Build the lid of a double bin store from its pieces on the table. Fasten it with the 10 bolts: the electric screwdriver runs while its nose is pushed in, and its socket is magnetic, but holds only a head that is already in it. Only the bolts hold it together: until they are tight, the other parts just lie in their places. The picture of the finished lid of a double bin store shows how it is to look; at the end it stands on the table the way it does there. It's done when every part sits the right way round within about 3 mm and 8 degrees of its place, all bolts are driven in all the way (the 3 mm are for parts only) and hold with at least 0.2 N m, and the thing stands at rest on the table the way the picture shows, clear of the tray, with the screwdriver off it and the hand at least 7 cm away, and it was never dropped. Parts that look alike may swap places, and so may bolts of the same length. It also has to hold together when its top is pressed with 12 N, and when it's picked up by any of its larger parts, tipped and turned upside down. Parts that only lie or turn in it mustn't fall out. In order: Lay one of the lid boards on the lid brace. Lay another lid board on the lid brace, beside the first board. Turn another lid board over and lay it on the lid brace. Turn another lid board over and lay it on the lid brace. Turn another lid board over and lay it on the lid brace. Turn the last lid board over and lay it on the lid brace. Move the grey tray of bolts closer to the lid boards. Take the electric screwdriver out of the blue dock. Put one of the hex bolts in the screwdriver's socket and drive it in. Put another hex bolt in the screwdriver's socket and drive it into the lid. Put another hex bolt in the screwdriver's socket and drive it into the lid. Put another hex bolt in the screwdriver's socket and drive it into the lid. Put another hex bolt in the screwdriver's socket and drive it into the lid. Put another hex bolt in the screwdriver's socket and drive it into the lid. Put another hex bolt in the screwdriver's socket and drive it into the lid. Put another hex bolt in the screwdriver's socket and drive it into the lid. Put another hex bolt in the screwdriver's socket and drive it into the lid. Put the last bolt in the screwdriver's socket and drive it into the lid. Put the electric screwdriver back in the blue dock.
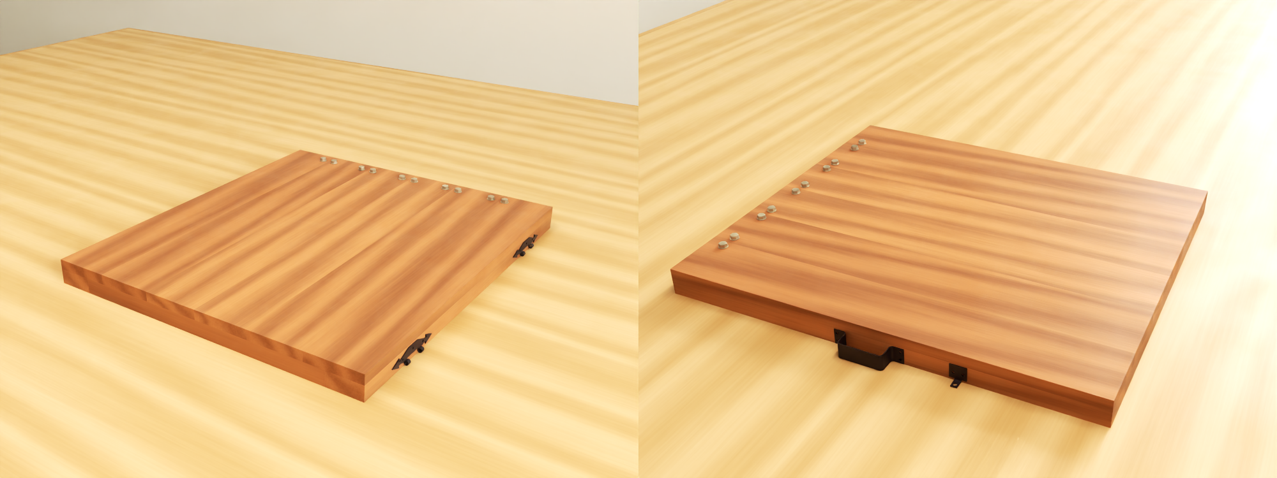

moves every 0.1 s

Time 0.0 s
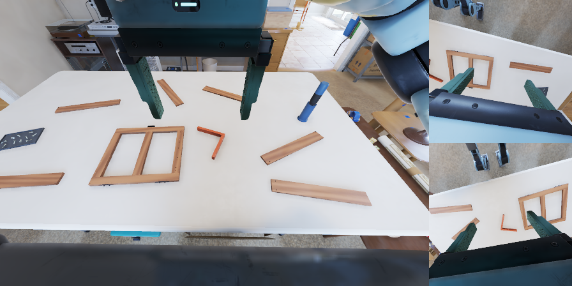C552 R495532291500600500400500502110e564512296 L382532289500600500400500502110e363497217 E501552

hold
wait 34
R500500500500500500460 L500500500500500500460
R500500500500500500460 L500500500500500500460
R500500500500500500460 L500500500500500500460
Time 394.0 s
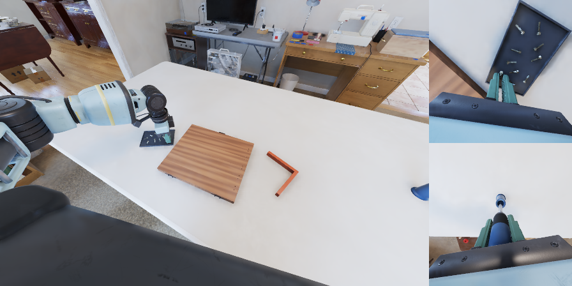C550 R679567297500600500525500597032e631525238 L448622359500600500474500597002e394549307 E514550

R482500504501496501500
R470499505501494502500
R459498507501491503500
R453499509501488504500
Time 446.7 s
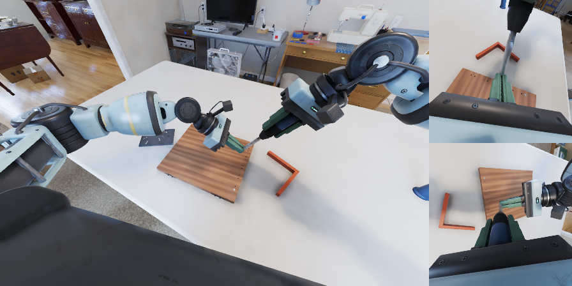C550 R538568320452587513416450522032e618531259 L524593324577561480475500403001e408556311 E514550

hold
hold
hold
hold
hold
hold
hold
hold
hold
hold
hold
R499500500
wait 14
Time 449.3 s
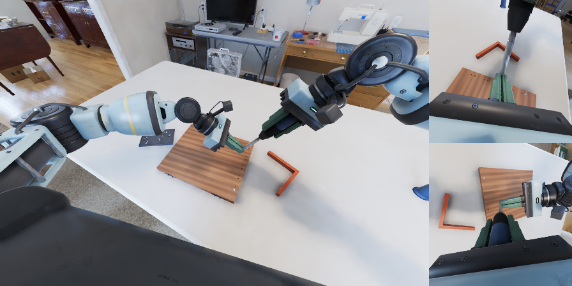C550 R538568320452587513416450522032e618531259 L524594324577561480475500403001e408556311 E514550

L501500500500500500514
L501500500500500500508
hold
hold
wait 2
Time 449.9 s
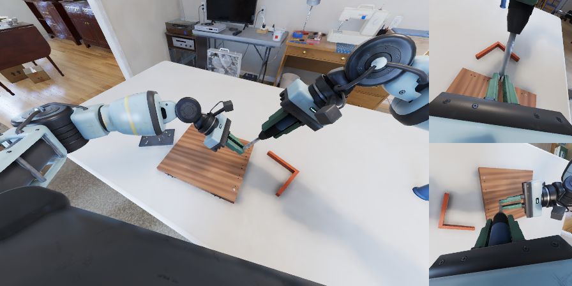C550 R537568320452587513416450522032e618531259 L524594324577561480475500403011e408556311 E514550

L496497501
L489491502
L485488504
L486489504
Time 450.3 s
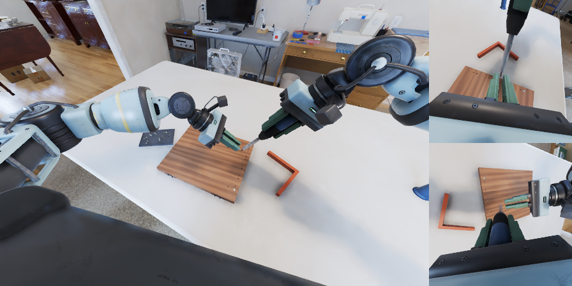C550 R537568320451586513416450522032e618531259 L519590325577561480475500403009e405555310 E514550

R498499498500500499500 L488496500
R495499493499500497500 L488507496
R488503488498500492500 L486519491
R480510483496500485500 L483530487e484509490
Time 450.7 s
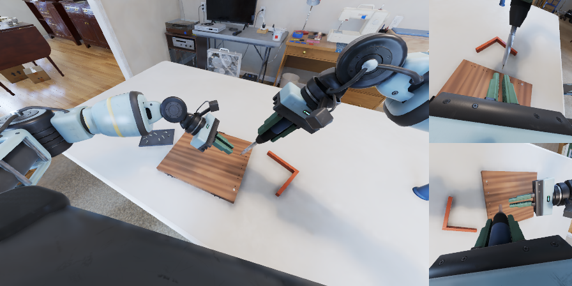C550 R533570316460591511412458523032e616529261 L513595322577561480475500403009e399556308 E514550

R475516479495500479500e467477524 L489535485
R474518478494500477500 L504532487e503513498
R477517480494500478500 L513526491500500501500
R478514483496500482500 L514514496
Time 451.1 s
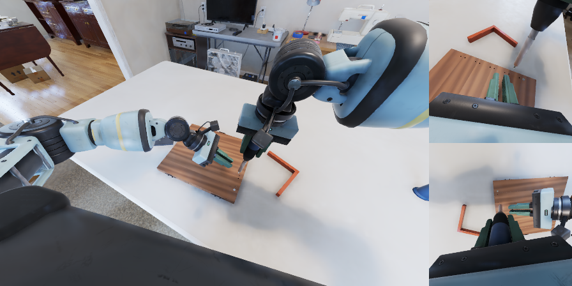C550 R523577308492600502404492525032e599519272 L515608318576561480475500403009e400561307 E514550

R483517485497500488500 L508511497
R490513492499500495500
R496509497
R499504499 L501500500
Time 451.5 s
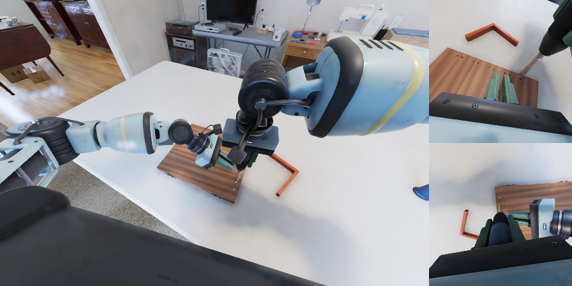C550 R519583304499600501403499525032e590519276 L517609317576561480475500403009e401562307 E514550

hold
hold
hold
R501499500500500499500
hold
